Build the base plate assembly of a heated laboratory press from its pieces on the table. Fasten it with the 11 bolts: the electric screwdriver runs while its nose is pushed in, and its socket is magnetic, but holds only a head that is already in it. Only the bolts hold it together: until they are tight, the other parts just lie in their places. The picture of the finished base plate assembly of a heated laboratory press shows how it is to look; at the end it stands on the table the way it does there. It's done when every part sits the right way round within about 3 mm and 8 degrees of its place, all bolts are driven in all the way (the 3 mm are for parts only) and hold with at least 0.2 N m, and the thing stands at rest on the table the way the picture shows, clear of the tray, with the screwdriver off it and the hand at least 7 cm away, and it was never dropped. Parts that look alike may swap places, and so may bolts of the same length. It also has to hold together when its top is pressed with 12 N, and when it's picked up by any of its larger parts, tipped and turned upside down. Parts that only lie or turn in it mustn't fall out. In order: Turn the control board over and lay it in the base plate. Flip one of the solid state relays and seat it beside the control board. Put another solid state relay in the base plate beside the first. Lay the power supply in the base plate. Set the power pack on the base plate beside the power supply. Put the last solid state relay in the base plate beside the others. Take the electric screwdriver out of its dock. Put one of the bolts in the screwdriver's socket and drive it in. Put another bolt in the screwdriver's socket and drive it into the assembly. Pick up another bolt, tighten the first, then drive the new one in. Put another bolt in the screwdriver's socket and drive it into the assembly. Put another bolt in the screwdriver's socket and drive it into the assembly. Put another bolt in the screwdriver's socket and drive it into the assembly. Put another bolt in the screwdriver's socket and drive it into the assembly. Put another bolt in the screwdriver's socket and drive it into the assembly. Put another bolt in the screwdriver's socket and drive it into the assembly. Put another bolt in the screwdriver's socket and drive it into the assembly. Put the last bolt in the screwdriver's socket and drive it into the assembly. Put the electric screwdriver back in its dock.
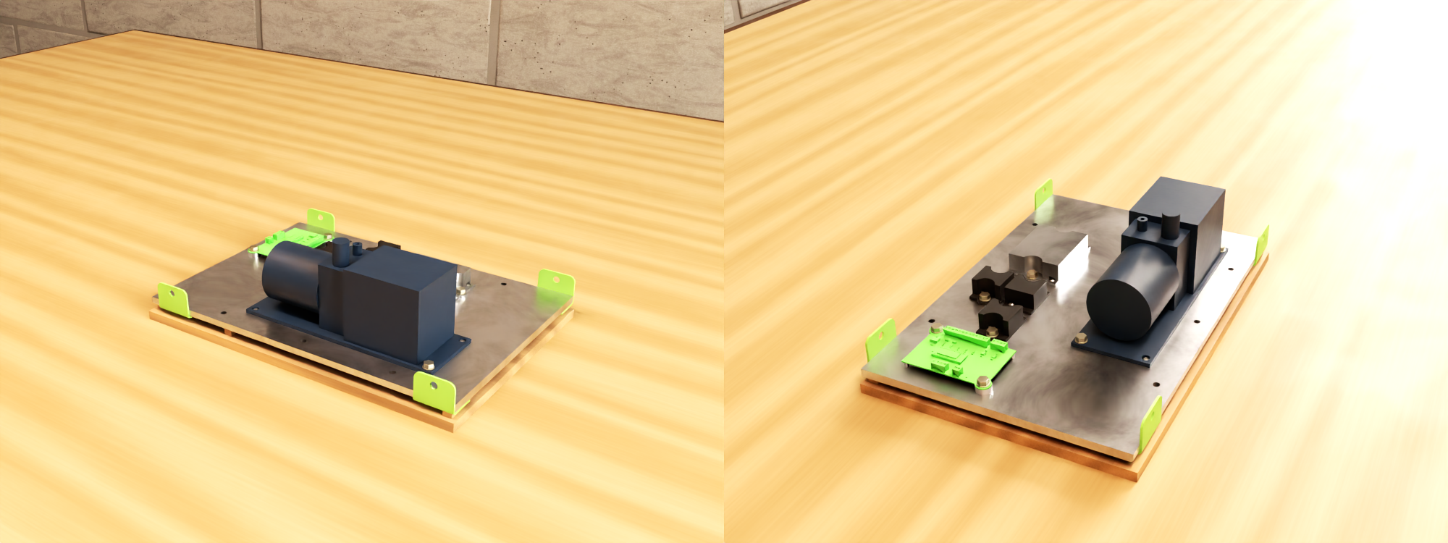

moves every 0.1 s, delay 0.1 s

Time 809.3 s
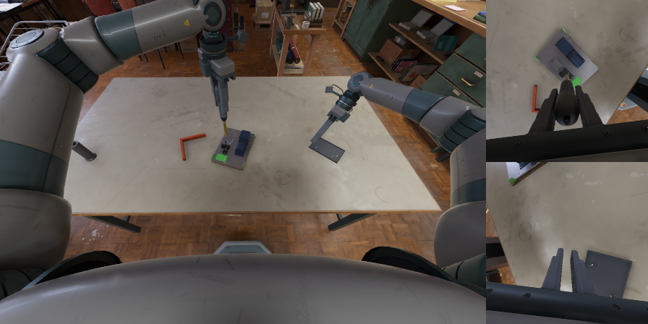C557 R585646376460587471556549567015e638570316 L482600375500600500559500419034e407545337 E499556

R523500501495518485500 L491528500500500501500
R523500501496519485500e500489502 L496530499
R523499502496519485500 L498529498
R523499502497519485500 L498528498
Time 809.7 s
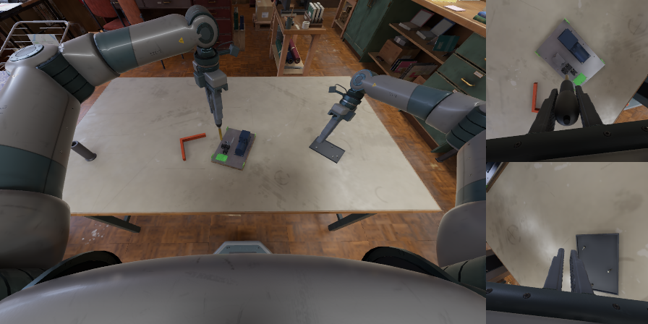C557 R593647377470591473577540549012e640566316 L478609375500600500559500419034e403550336 E499556

R523500502497519485500 L498524498
R523500502498519485500 L498518499
R523501503498519485500 L499510500
R524502502499520485505
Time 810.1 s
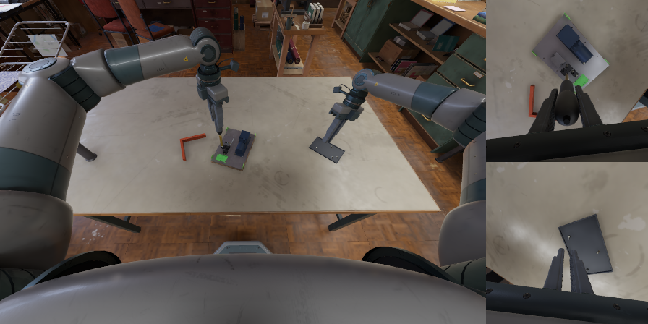C557 R603646375480595476592527528012e642562312 L480618374500600500558500418034e404554335 E499556

R524505502499520485500 L499501499
R523509502500520486500
R521516501500518487497
R518523501501515489500 L499499499
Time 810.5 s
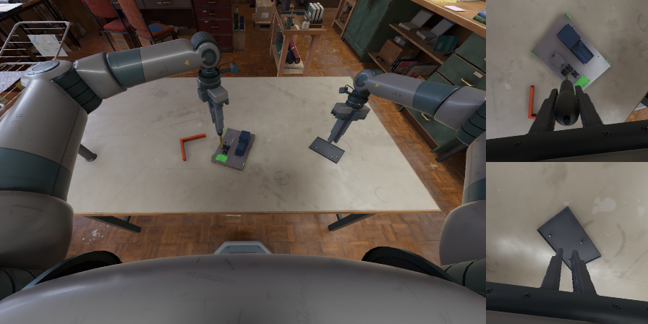C557 R612648376491597477599511505017e642561312 L480619374500600500558500418034e404555335 E499556

R512525501501510492500
R507523500 L499499499
R503515500501502498500 L499499499
hold
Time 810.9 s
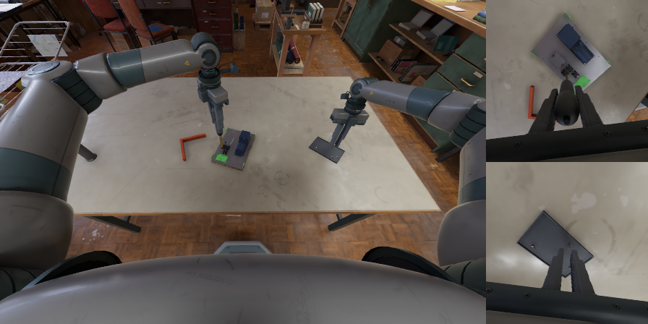C557 R617656377497598479600501491014e641564313 L480619374500600500558500418034e404555335 E499556

hold
R499499499
hold
hold
hold
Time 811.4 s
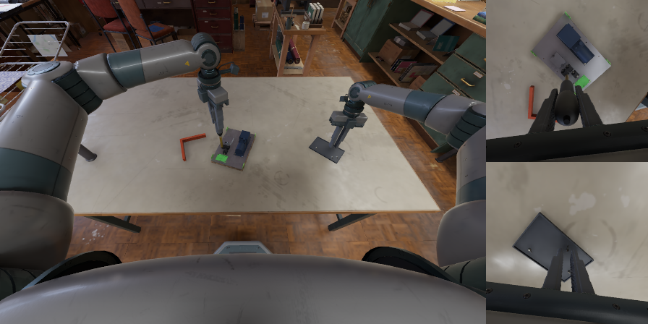C557 R617658377498598479599500490014e640565313 L480620374500600500558500418034e404556335 E499556

hold
hold
hold
hold
hold
